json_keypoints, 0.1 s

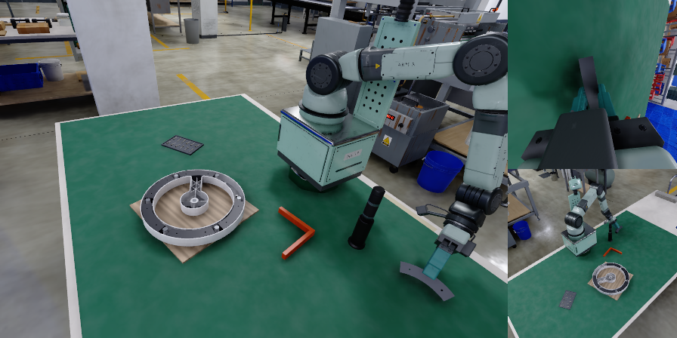R 43 472 39, 68 17 -71, 69 17 70, 23. Camera 659 572 616, -45 -68 -58, -85 52 6
{"arm": {"points": [-39.1, 452.2, 123.8, 28.2, 468.5, 23.5, 57.7, 475.9, 53.7]}}

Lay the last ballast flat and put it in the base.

{"arm": {"points": [-38.4, 451.5, 122.7, 20.7, 466.3, 13.9, 67.3, 477.8, 62.0]}}
